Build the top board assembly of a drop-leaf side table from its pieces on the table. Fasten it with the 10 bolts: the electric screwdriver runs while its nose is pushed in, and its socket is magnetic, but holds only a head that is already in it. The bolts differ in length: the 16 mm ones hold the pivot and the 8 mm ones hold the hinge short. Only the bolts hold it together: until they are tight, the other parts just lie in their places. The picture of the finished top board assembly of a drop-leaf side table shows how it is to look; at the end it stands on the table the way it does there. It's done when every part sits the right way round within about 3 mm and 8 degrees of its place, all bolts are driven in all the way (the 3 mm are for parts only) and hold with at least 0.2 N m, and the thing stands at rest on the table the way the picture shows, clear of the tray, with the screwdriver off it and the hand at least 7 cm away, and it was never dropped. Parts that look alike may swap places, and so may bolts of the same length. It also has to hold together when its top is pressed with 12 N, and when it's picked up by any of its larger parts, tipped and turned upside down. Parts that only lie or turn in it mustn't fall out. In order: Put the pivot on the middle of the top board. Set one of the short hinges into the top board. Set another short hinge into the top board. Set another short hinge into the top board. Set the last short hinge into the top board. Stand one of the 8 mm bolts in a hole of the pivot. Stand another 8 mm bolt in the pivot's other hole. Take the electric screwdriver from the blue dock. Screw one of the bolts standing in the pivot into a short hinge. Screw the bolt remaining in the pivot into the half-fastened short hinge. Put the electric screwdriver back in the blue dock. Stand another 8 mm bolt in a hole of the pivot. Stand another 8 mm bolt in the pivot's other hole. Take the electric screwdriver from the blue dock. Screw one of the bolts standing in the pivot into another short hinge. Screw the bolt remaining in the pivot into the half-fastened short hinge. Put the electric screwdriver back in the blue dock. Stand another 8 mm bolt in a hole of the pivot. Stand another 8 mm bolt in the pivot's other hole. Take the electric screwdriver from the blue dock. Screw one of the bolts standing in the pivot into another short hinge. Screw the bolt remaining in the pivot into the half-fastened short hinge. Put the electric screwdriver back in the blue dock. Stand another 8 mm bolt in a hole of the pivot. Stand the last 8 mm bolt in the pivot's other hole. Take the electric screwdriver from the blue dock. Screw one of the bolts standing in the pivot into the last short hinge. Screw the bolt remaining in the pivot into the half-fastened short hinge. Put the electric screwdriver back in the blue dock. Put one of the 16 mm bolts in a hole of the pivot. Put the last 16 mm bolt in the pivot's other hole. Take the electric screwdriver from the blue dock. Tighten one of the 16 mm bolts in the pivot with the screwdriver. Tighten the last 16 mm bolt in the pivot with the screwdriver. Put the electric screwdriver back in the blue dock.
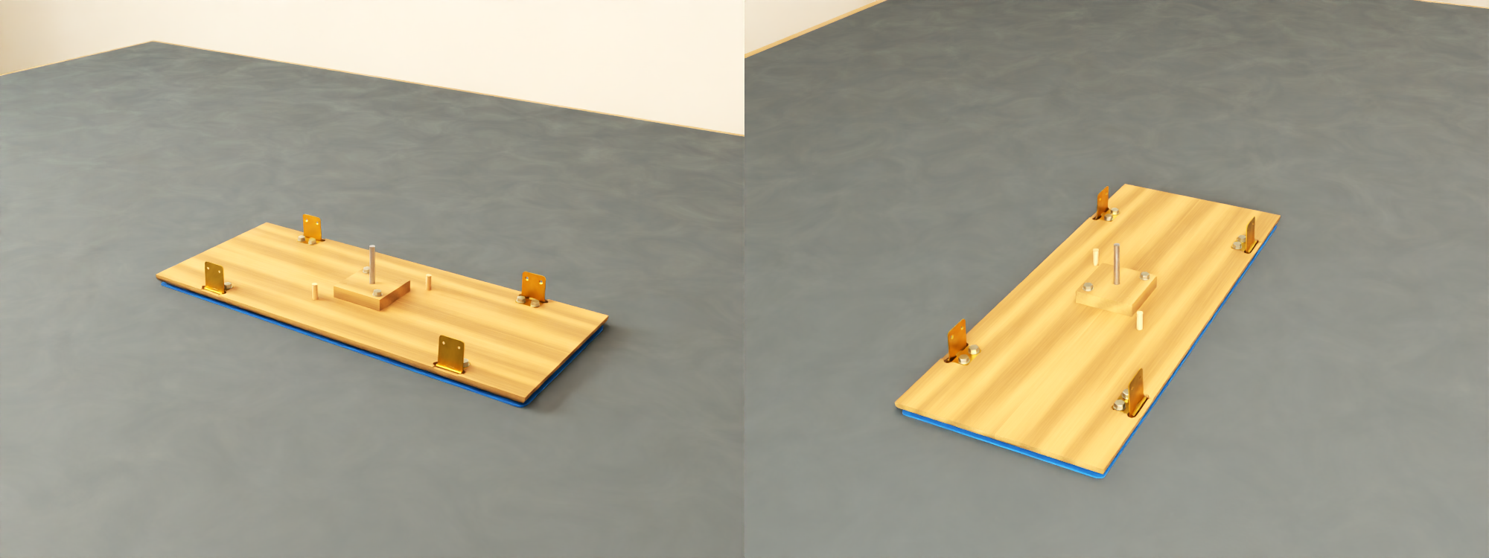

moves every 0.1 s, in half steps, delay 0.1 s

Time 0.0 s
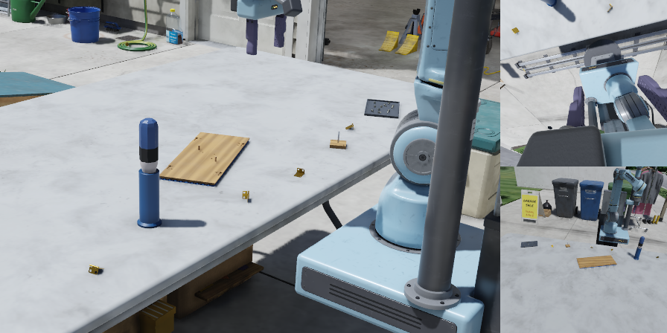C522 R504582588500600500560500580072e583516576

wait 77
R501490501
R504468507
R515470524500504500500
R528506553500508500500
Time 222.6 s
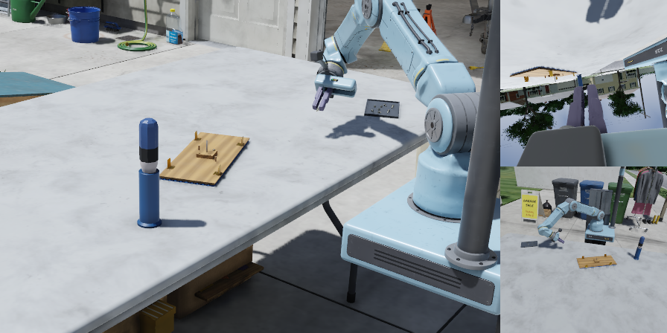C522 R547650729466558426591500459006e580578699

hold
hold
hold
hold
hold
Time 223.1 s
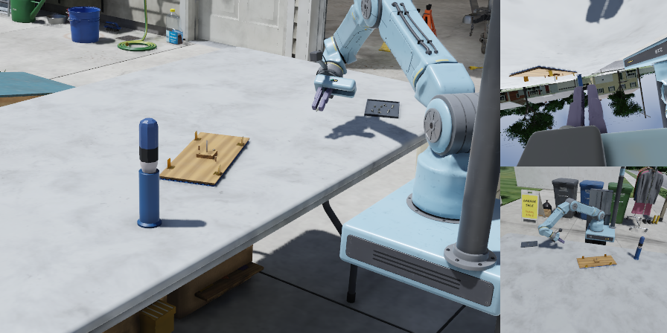C522 R547650729466558426591500459006e580578699

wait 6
R494500497501500499500
R478500485506498497500
R457500472511496495500
R439500461520494492500
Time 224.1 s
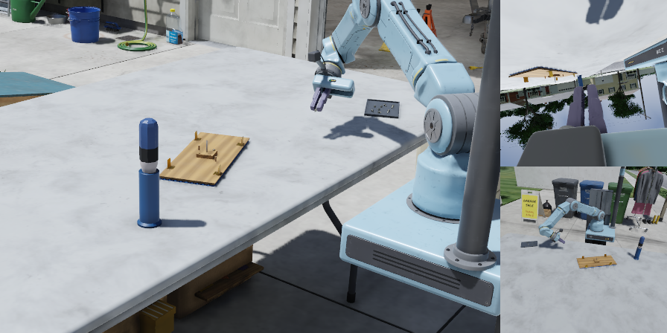C522 R544650727468560427592500460006e575575696

R431500456526492489500
R425498453532492487500
R429498454533492485500
R426498451534490487500
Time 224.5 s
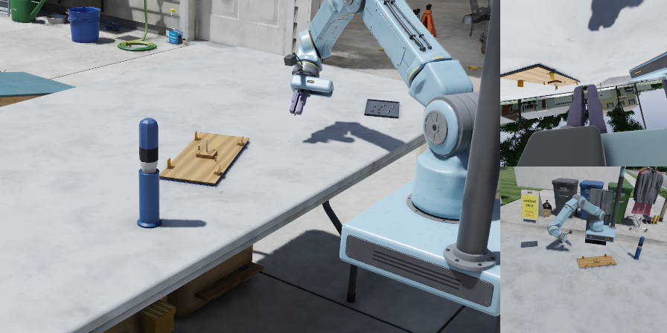C522 R529650717477576439594501465006e561563683

R431500456536490488500
R429498457537490487500
R429496460540490487500
R433500458539490488500
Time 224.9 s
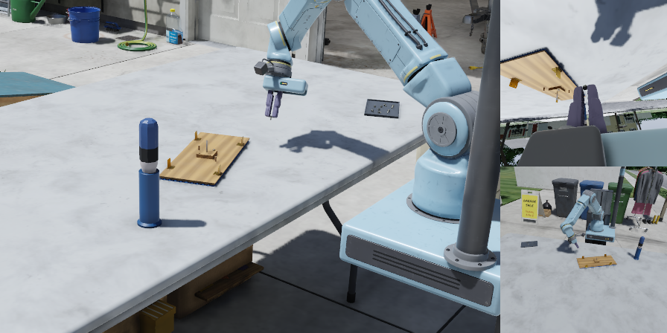C522 R515650708487590458596501472006e551557670

R436504456539490488500
R436502459540490490500
R433498458538490491500
R431500456537490493500
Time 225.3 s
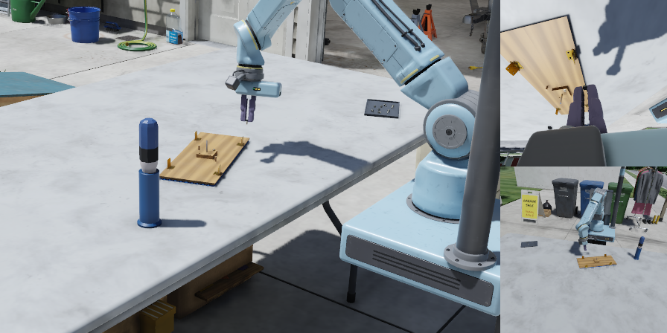C522 R499650698498599489598500480006e537552647

R429502454537490493500
R433502456536490494500
R439502461531492495500
R444510464527494497500
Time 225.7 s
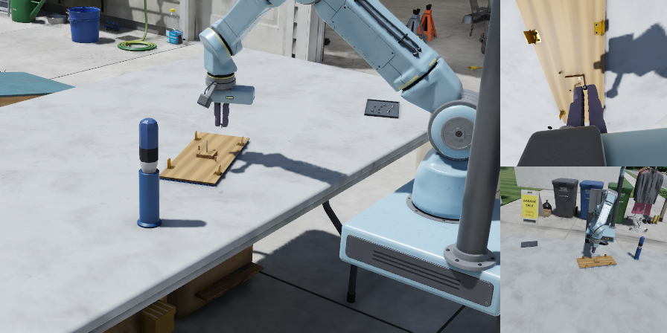C522 R484650688502599516599500488006e527554628

R453520468521494496500
R468534475517496498500
R481542488513496499500
R492538497508498500500
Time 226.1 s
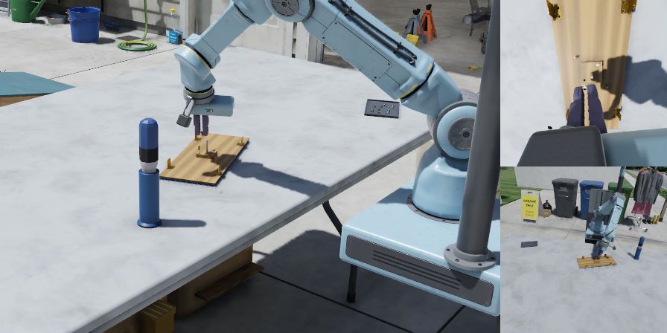C522 R476655682503595530600500491006e522560619

R497526500
R500514500
R501504501
hold
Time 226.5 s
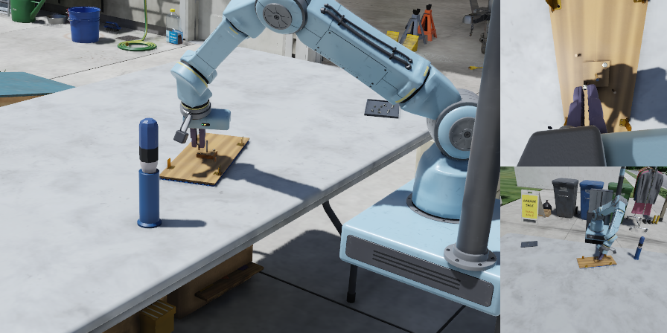C522 R475661682503594533600500492006e519564618

hold
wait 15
R500504500
R501506499
R501508499
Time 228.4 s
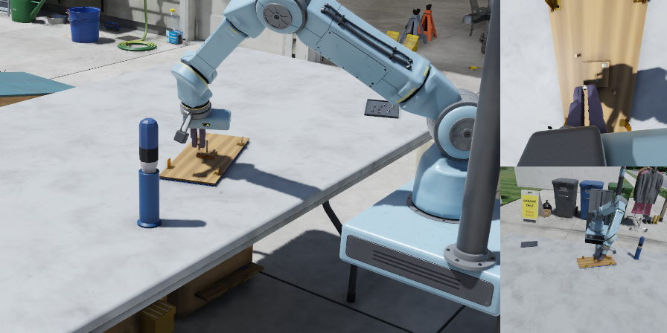C522 R475661682503594533600500492006e519564618

R501508499
R500508500
R500508500
R501508499
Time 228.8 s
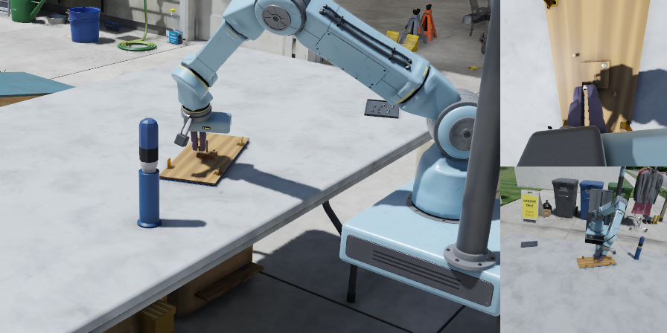C522 R475663681503594533600500492006e518565618

R501508499
R501508499
R500508500
R501508501
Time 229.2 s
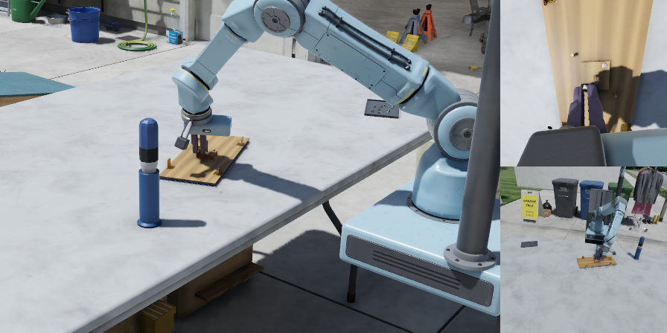C522 R475665681503594533600500492006e517566618

R501508499
R500500500
hold
hold
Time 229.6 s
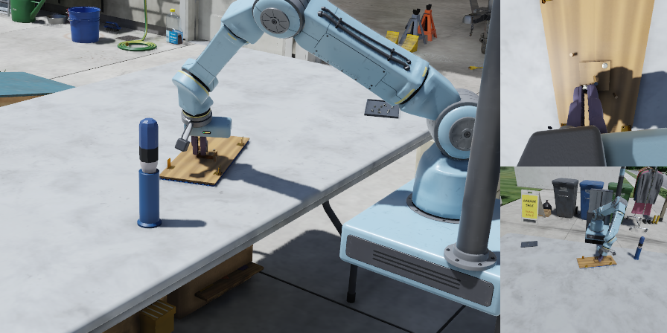C522 R475665681503594533600500492006e517566618

hold
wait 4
R500500500500500500515
R500500500500500500505
hold
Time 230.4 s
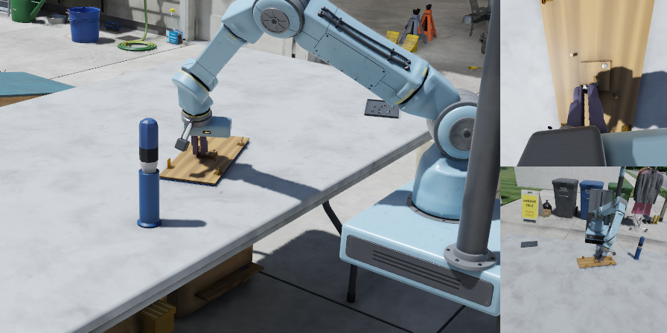C522 R475665681503594533600500492010e517566618

hold
hold
hold
hold
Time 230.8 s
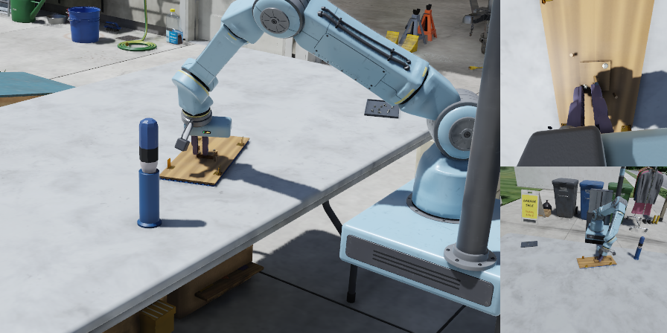C522 R475665681503594533600500492011e517566618

R499500501
R496498501
R497494503
R499488501
R501480501
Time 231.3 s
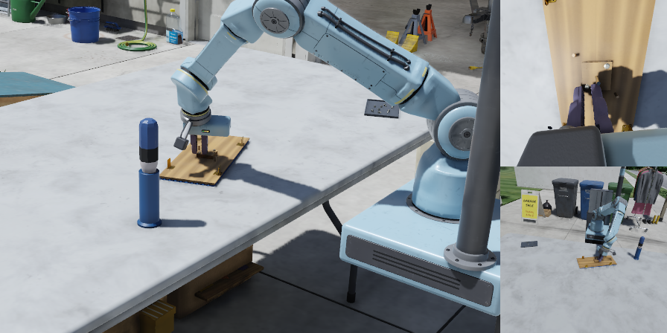C522 R475664682503594533600500492011e518565618

R501478499
R500478497
R500482497
hold
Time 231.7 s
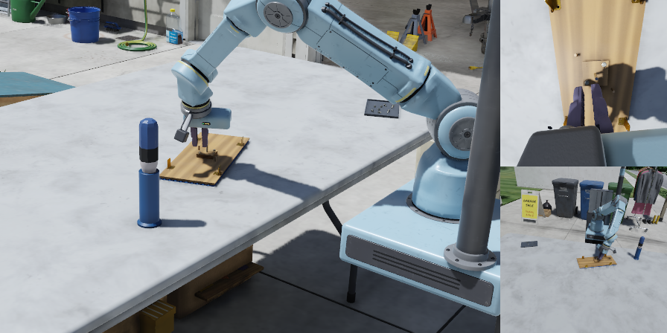C522 R475659681502594533600500492011e519563617

hold
hold
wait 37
R499480499
R496454493500498500500
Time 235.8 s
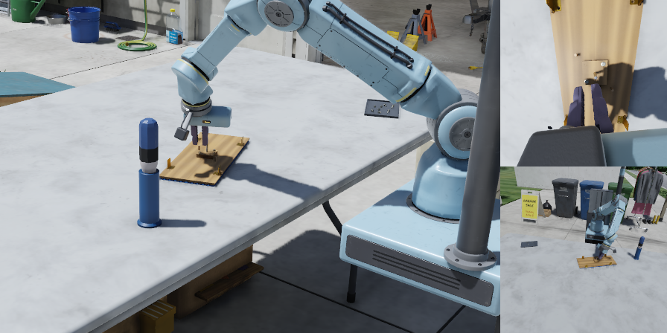C522 R475659681503594533600500492011e519562617

R494442467497490500500
R489452436492484500500
R485456418489478500500
R484456416489472500500
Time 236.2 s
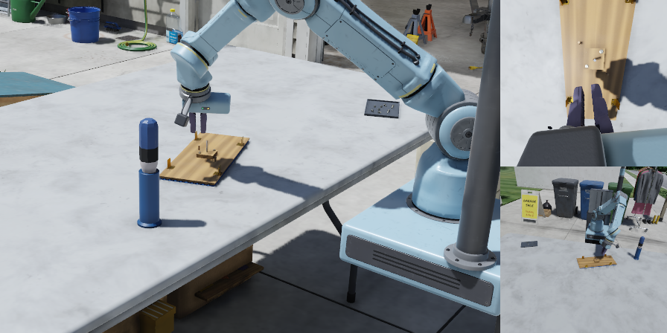C522 R474649674500595531600500499011e524555613

R483456417489470500500
R481458422487468498500
R480460423486466497500
R480458423485464495500
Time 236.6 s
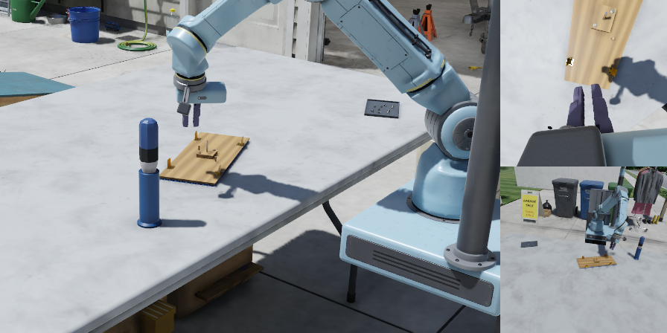C522 R470638654495598520597500524011e533545609

R481458422486464494500
R484458425486464494539
R484456425486462494500
R482458429486462491500
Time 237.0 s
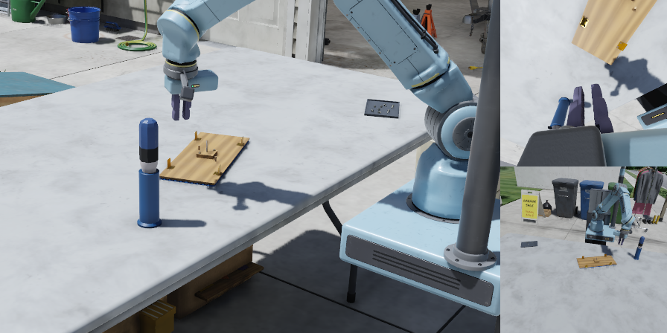C522 R466629637495600508587500550016e537541608

R481462424486464491500
R485464423488464490500
R484460419489464488500
R480458420490466490500
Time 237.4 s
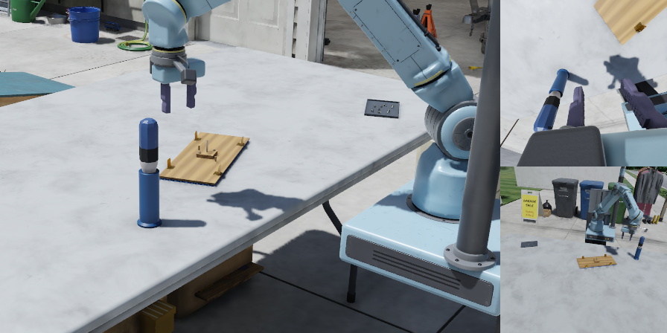C522 R463620620502600499570500572050e537542606

R480458423490468490500
R484458425492470491500
R484462427495474491500
R485466432495478491500
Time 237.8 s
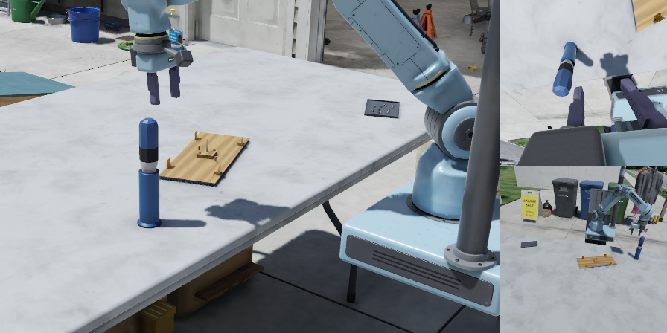C522 R459610603510599494551500586050e533545603

R487480443496484493500
R491498453497488494500
R495514469497492497500
R498524486
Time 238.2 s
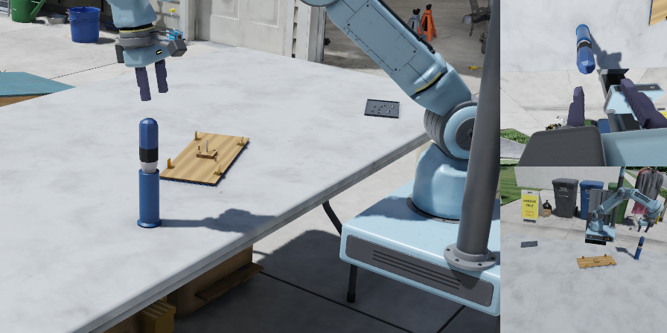C522 R457607593515599494541499591050e530549599

R499520499
hold
hold
hold
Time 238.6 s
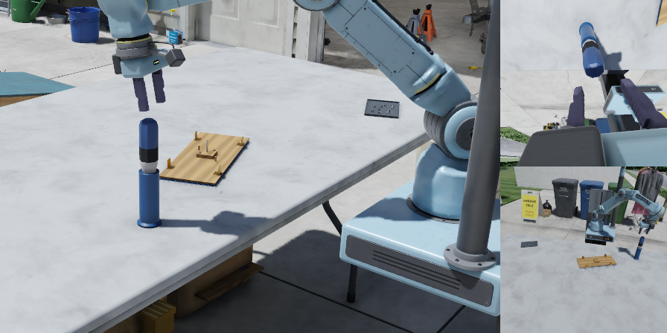C522 R456611591516598493540500592050e529550599

hold
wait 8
R500508500
R499530501
R497548500500502500500
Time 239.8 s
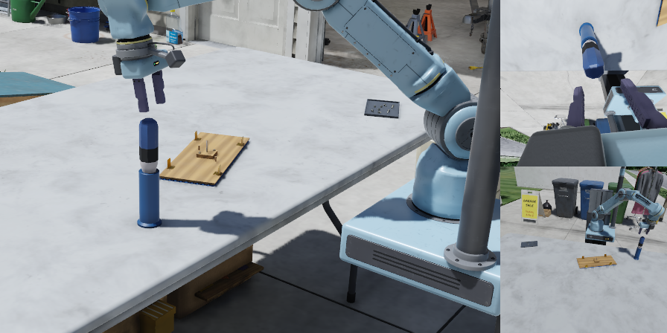C522 R456613591516599493540500592050e528551599

R500558500
R501558499
R499554499
R497544500
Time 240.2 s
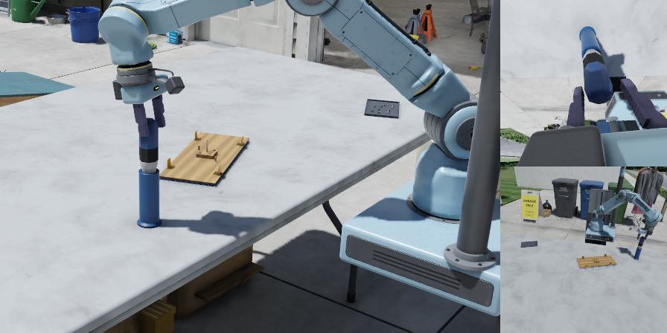C522 R456624591516598493540500591050e527552599

R500534500
R501524499
hold
R500502500
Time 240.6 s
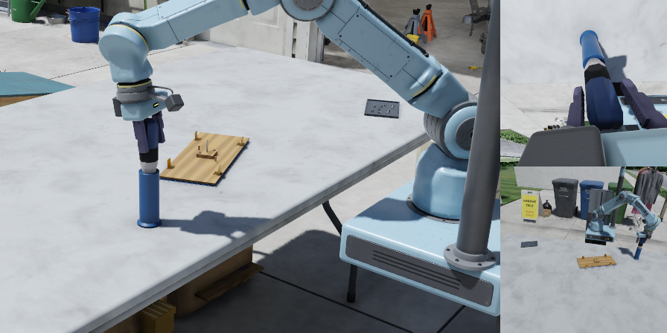C522 R456631591516599493540500591050e525555598

hold
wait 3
R500500500500500500460
R503498503500500500460
R503498506500500500460
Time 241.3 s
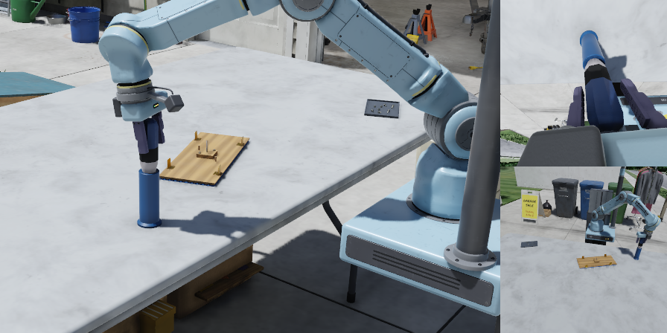C522 R456631591516599493540500591045e525555598

R501498504500500500463
R500500500
R499498499
hold
